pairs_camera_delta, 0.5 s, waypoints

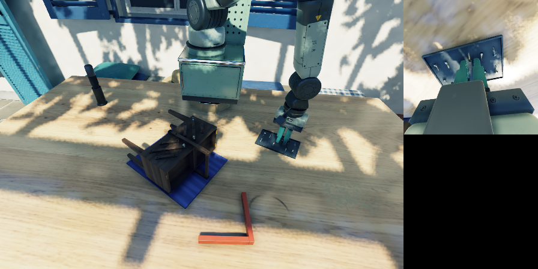R 301 19 713, -1 75 66, 82 39 -43, 13. Camera 502, 1 -75 -66

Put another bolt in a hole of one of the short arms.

position x=+0 y=+3 z=+3 rotation rx=+0.0 ry=+0.2 rz=+0.0 grip=-13
